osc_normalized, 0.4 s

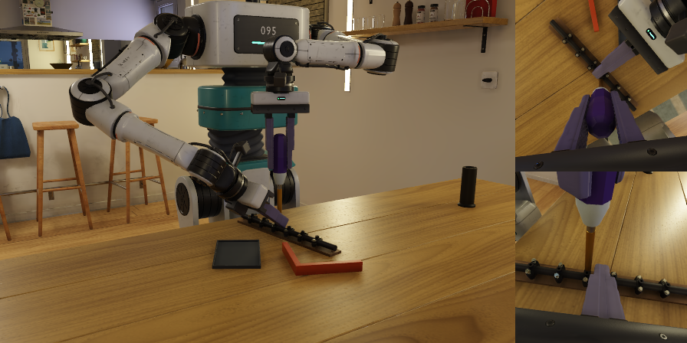R 371 -104 38, -13 79 -60, 99 17 0, 0. L 347 -94 170, 1 0 -100, -42 -91 0, 31. Base. Camera 1261 -707 379, -84 51 -20, 52 86 0

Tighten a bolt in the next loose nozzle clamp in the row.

[0.000, 0.000, 0.000, 0.000, 0.000, 0.000, 1.00, 0.000, 0.000, 0.000, 0.000, 0.000, 0.000, 1.00, 0.000, 0.000, 0.000]
